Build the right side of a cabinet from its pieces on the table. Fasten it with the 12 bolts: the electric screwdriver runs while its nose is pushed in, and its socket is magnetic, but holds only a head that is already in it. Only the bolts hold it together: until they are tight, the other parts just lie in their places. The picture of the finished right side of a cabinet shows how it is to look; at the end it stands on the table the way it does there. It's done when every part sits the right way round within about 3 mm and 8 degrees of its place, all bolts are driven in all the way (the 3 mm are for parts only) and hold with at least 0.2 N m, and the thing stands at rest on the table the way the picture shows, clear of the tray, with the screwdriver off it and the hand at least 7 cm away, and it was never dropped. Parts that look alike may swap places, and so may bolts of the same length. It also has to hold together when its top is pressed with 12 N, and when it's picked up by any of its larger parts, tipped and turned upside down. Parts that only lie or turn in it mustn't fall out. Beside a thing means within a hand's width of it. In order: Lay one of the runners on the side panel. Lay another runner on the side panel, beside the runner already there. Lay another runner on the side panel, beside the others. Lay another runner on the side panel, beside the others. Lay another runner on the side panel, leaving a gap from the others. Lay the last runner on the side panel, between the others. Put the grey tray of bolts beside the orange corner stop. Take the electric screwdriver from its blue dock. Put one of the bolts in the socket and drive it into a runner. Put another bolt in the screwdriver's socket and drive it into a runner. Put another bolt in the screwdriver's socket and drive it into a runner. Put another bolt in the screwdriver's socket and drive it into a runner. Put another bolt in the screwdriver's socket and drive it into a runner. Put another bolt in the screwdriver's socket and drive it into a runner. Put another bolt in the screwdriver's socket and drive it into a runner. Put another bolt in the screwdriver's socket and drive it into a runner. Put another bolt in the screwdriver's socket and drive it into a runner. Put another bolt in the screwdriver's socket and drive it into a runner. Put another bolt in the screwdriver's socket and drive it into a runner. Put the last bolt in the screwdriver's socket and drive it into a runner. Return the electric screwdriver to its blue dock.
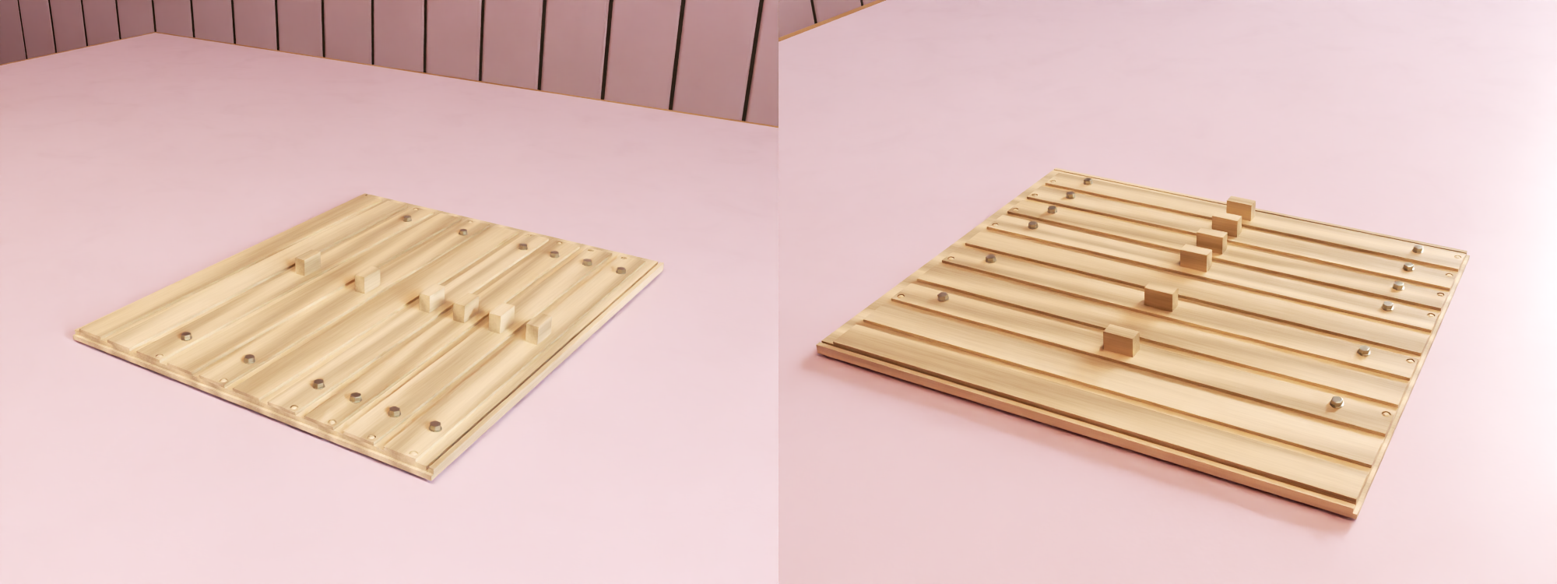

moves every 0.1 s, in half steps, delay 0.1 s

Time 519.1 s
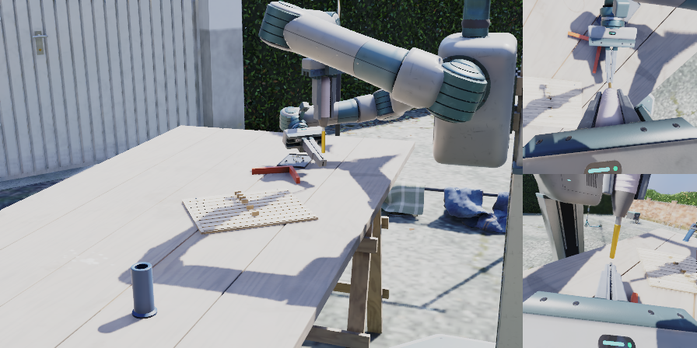C517 R545639729531531410406500467002e608608801 L545605729500600500586500551035e514531650

L501512498
L502508496
L502504496
L502502496
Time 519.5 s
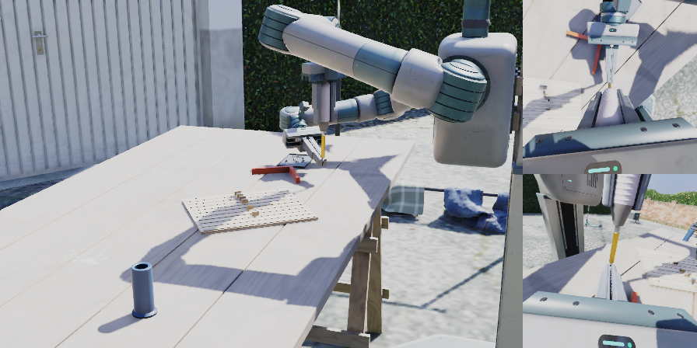C517 R545639730531531410406500467002e608608801 L545608729500600500586500551035e514533650

R500494496
R501494494
hold
R503494495
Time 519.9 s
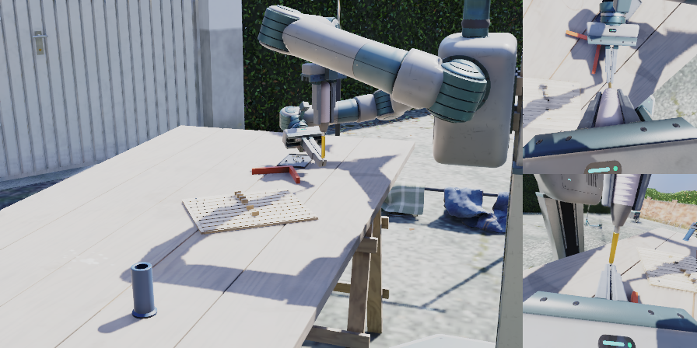C517 R545639729531532410406500467002e608608801 L545608729500600501586500551035e513533650

R503494495
R503494495500500500500
R500496496507500504500
R500496500513500504500
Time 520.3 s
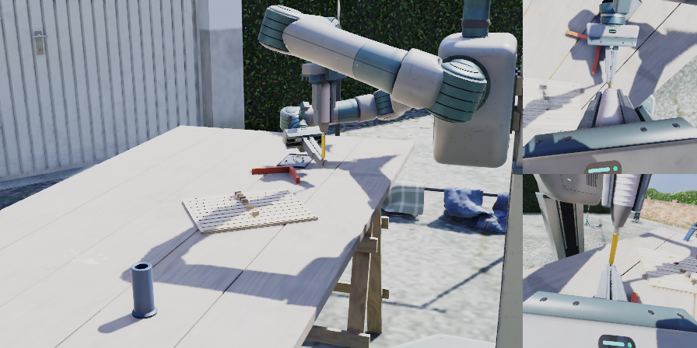C517 R545639729531532410406500467002e608608801 L545608729500600500586500551035e513533650

R499494502519500507500
R501494503521500508500
R501494503521500508500e500468513 L502498496
R501494503517502506500
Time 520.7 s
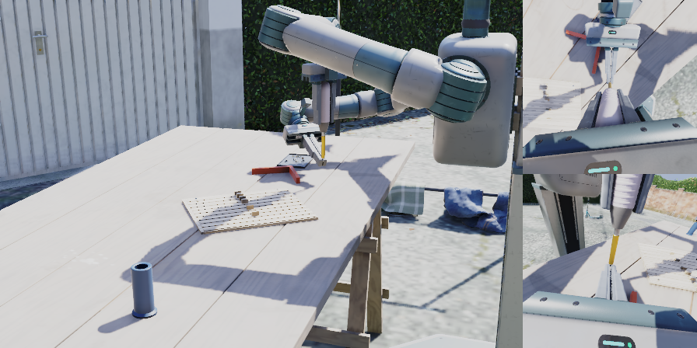C517 R545639729530541414406500467002e608605802 L545608729500600500586500551035e514533650

R499494502513500504500
R500494500508500502500
hold
hold
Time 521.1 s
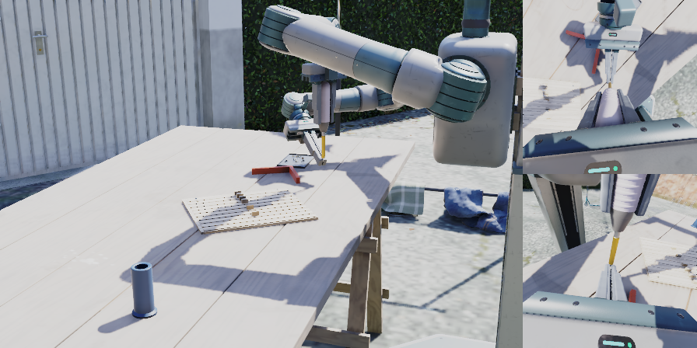C517 R545639730528550418406500467002e608600804 L545608729500600501586500551035e513533650

hold
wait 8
L502498496500482500500
L502498496500448500500
L502496496500414500500e510478503
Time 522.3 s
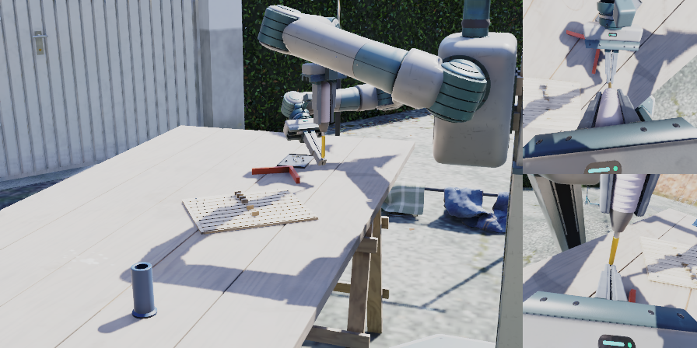C517 R545639730528551419406500467002e608600804 L545608729500600501585500552035e513533650

L504496497500396500500
L504496497500422500500
L502498496500490500500
L500498496500558500500
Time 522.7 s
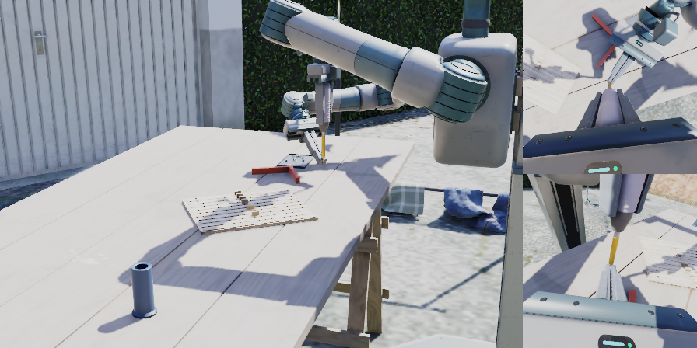C517 R545639730528550418406500467000e608600804 L545608729499600501549500587035e515528650

L499498497501598498500
L499496497500610500500
L501496498500612500500
L501494498500612500500
